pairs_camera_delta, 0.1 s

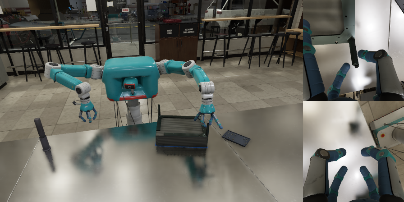R -404 118 1274, 3 90 44, 88 -23 41, 41, tips 0 -27 123, 28 0 123, 0 27 123, -27 0 123. L 320 134 1122, 10 96 26, 79 -23 57, 25, tips 0 20 123, 91 0 113, 0 -19 122, -88 0 115. Base. Camera 793, -3 -89 -45

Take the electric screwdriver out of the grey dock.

R: grip=-1 thumb thumb_x=+0 thumb_y=+1 thumb_z=-1 index index_x=-1 index_y=+0 index_z=+0 middle middle_x=+0 middle_y=+0 middle_z=+0 ring ring_x=+0 ring_y=+0 ring_z=+0 | L: position x=+0 y=-5 z=-2 grip=+2 thumb thumb_x=+0 thumb_y=+0 thumb_z=+0 index index_x=+5 index_y=+0 index_z=-4 middle middle_x=+0 middle_y=-1 middle_z=+0 ring ring_x=-9 ring_y=+0 ring_z=-7 | base forward=+0 left=+0 turn_left=+0.0
